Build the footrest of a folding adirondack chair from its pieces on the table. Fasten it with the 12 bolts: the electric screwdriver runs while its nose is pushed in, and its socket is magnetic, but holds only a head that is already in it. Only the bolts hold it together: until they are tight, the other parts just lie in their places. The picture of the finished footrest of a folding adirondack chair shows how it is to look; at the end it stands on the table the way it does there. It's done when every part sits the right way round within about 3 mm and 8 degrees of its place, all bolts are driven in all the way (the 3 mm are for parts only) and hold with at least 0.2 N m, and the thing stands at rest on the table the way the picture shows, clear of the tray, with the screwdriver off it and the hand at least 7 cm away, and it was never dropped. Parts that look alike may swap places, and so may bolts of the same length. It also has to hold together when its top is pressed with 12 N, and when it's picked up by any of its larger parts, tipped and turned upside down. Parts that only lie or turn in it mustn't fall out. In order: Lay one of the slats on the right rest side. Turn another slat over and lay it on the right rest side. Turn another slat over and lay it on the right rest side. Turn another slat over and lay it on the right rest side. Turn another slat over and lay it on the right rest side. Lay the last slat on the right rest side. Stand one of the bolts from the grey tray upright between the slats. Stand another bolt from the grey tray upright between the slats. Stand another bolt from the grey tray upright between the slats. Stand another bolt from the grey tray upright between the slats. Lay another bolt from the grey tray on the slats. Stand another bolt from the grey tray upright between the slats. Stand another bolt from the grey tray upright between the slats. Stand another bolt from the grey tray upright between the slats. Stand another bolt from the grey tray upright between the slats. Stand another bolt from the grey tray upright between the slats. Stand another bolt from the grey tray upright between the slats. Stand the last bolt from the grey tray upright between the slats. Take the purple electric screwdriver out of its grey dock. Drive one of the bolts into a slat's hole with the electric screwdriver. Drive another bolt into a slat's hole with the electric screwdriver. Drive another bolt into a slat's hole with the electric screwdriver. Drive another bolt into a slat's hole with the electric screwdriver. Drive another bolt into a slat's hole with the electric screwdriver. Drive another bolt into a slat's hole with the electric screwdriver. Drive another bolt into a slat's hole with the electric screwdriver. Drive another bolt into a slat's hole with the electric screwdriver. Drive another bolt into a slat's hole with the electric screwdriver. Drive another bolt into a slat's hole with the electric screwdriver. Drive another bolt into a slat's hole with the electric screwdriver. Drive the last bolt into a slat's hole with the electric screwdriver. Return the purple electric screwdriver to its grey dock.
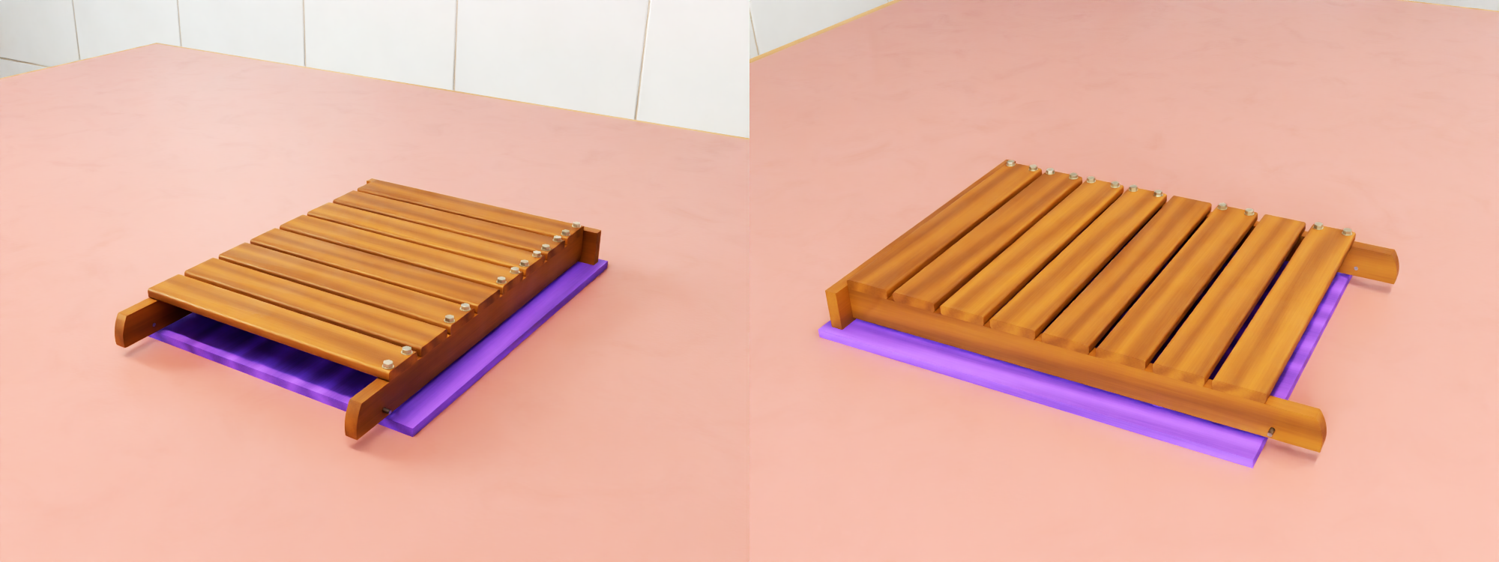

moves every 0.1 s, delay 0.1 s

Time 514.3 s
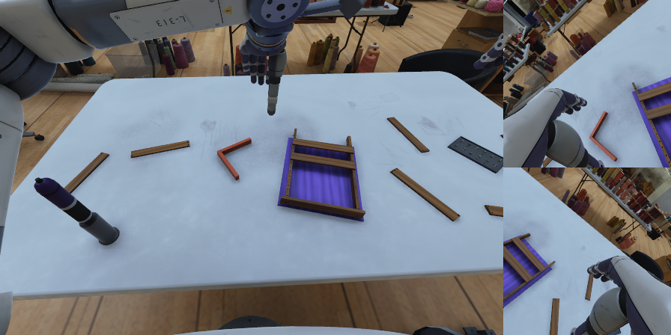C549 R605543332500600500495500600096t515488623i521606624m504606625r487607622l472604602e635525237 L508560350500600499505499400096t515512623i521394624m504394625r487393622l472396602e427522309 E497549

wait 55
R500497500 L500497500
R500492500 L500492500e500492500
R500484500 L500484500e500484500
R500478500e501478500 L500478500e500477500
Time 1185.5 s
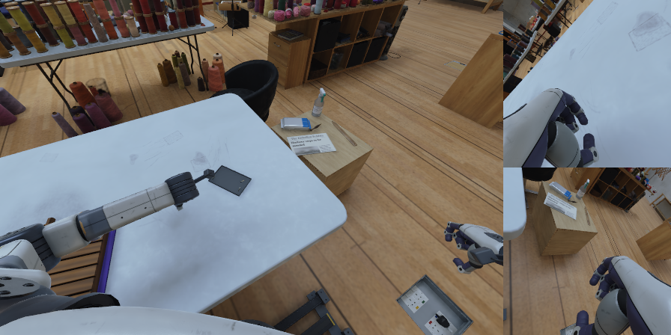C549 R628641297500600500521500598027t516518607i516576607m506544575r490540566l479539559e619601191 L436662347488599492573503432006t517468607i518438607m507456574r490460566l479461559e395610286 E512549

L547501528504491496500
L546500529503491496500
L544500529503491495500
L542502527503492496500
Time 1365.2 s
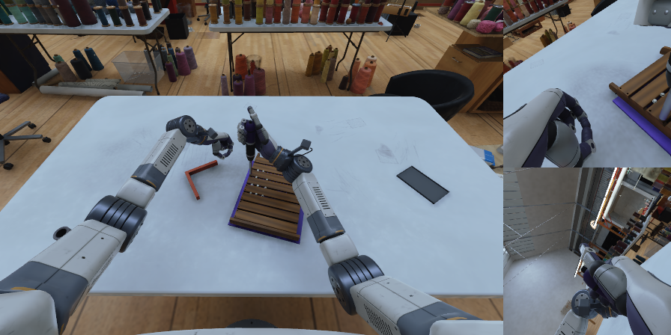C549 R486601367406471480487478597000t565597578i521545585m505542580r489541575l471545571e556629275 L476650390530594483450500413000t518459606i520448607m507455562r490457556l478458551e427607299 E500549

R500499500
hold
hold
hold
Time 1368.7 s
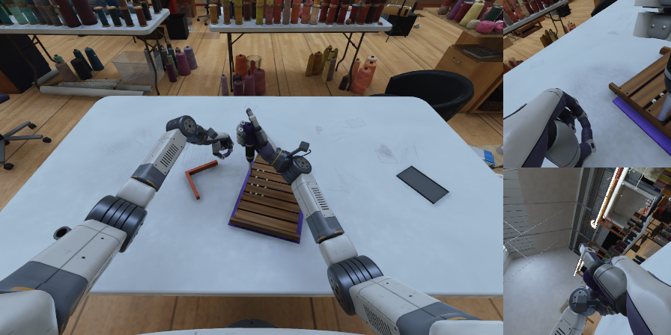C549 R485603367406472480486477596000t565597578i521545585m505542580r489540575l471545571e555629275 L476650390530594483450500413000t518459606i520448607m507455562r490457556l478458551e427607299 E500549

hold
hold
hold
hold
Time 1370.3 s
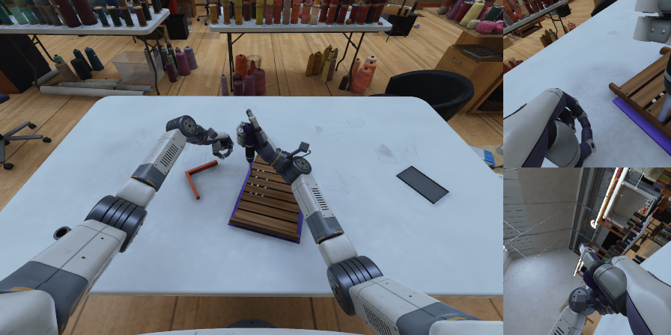C549 R485603367406472480486477596000t565596578i521545585m505542580r489540575l471545571e555629275 L476650390530594483450500413000t518459606i520448607m507455562r490457556l478458551e427607299 E500549

hold
R500505501
hold
Ri500499495m500500494r500501494
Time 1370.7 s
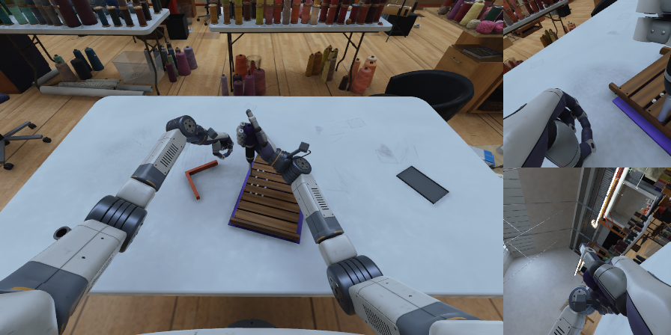C549 R485603367406472479486476596000t565597578i521544584m505541579r489539575l471544571e555629275 L476650390530594483450500413000t518459606i520448607m507455562r490457556l478458551e427607299 E500549

Ri500498495m500500493
hold
hold
hold
hold
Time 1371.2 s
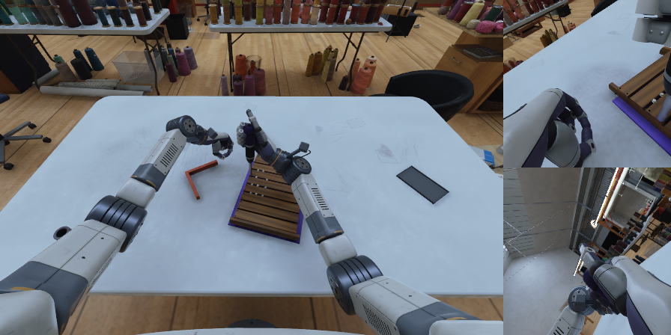C549 R485603367406472480486477596000t565597578i521543584m505541579r489539575l471545571e555629275 L476650390530594483450500413000t518459606i520448607m507455562r490457556l478458551e427607299 E500549

hold
hold
hold
hold
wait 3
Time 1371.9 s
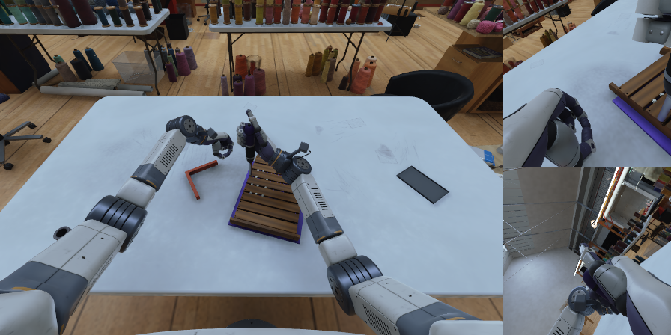C549 R485603367406472480486477596000t565597578i521543584m505541579r489539575l471545571e555629275 L476650390530594483450500413000t518459606i520448607m507455562r490457556l478458551e427607299 E500549

hold
hold
hold
hold
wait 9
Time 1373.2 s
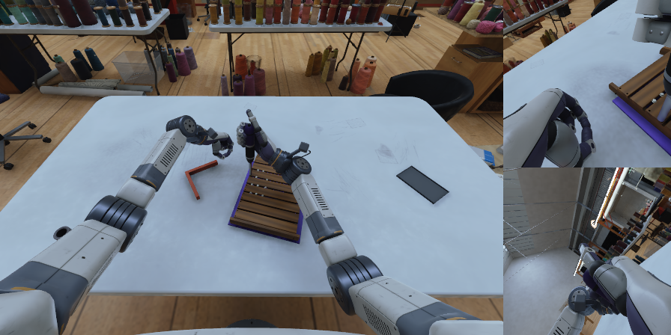C549 R485603367406472480486477596000t565597578i521543584m505541579r489539575l471545571e555629275 L476650390530594483450500413000t518459606i520448607m507455562r490457556l478458551e427607299 E500549

hold
hold
hold
hold
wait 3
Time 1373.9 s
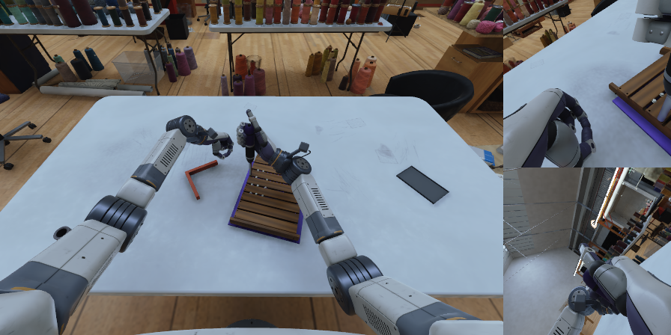C549 R485603367406472480486477596000t565597578i521543584m505541579r489539575l471545571e555629275 L476650390530594483450500413000t518459606i520448607m507455562r490457556l478458551e427607299 E500549

hold
hold
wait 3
R501504502497501502500
R506501509494501504500
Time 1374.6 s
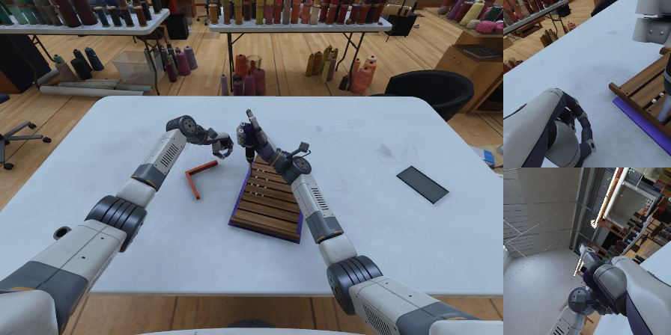C549 R485603367406472480486477596000t565597578i521543584m505541579r489539575l471545571e555629275 L476650390530594483450500413000t518459606i520448607m507455562r490457556l478458551e427607299 E500549

R511498516490500506500
R516498524486500509500
R518500529483500510500
R519503531481501511500
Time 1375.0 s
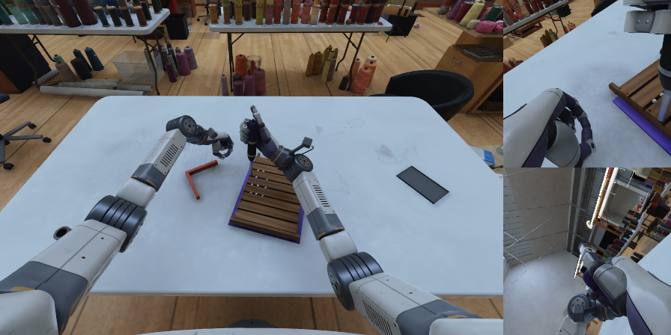C549 R488602372408465483488486598000t565597578i521543584m505541579r489539575l471545571e555627277 L476650390530594483450500413000t518459606i520448607m507455562r490457556l478458551e427607299 E500549

R518505530482501510500
R514506524485500508500
R510505517489500506500
R505501508
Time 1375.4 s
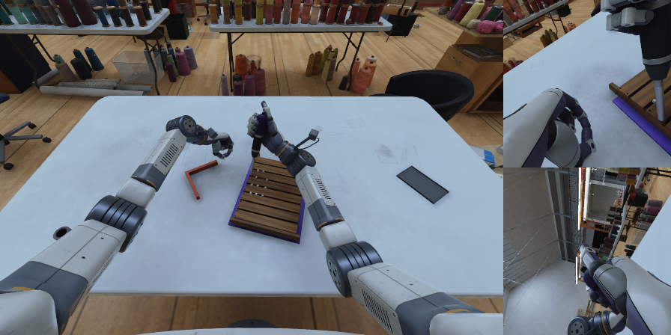C549 R496602384414449494488508599000t565597578i521543584m505541579r489539575l471545571e555624283 L476650390530594483450500413000t518459606i520448607m507455562r490457556l478458551e427607299 E500549

R501496501499500500500
R496490492504500497500
R493485486508500495500
R493488485509500494500
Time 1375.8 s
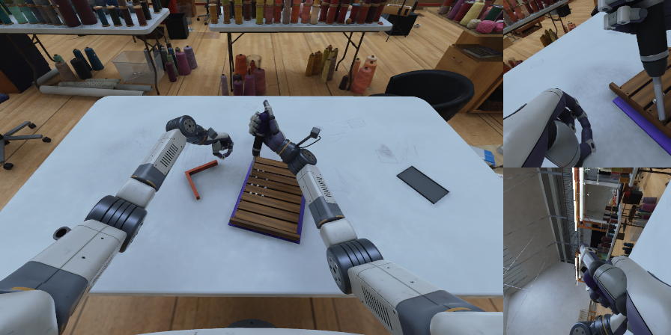C550 R496601384414450493488507599000t565597578i521543584m505541579r489539575l471545571e556624282 L476650390530594483450500413000t518459606i520448607m507455562r490457556l478458551e427607299 E500549

R495493486510500494500
R497497486512500493500e506502497
R497496485514500492500
R498496485514500492500
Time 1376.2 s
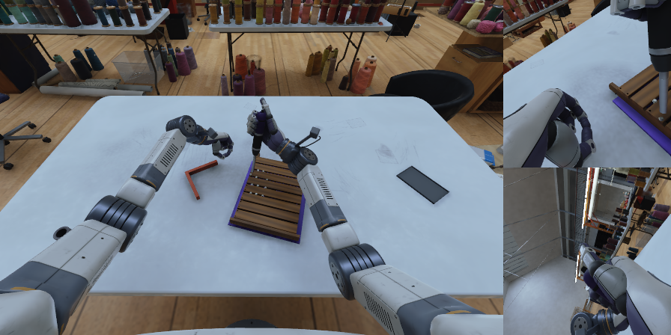C549 R494598379410457488489496599000t565597578i521543584m505541579r489539575l471545571e557625280 L476650390530594483450500413000t518459606i520448607m507455562r490457556l478458551e427607299 E500549

R498496486512500493500
R498497491508500495500
R498498494506500496500
R499499497
